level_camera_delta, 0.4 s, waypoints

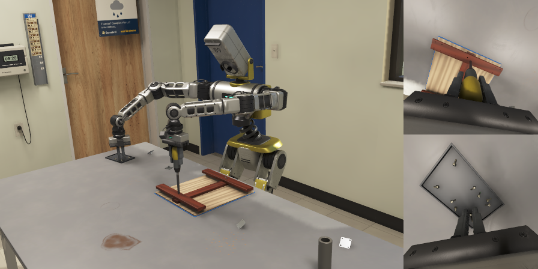R -480 752 2155, 0 100 0, 95 0 30, 10. L -133 587 1611, -1 100 -1, -74 0 67, 34. Base. Camera 1529, -1 29 96, 100 5 0

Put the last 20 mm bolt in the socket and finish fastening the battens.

R505500484500500500500 L500503500501500500490 B500500500
